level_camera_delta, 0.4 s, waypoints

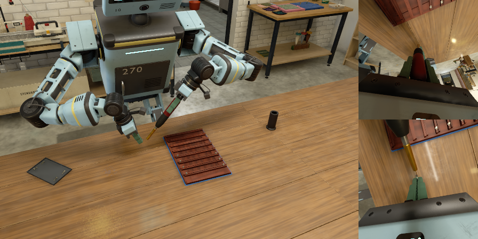R -161 773 964, 39 92 12, 29 0 -96, 2. L -28 641 1004, -59 79 -17, -14 -31 -94, 30. Base. Camera 1604, 1 57 82, 100 -1 0

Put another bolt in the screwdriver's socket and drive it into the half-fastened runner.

R514508505500500500499 L500499500500500500470 B500500500
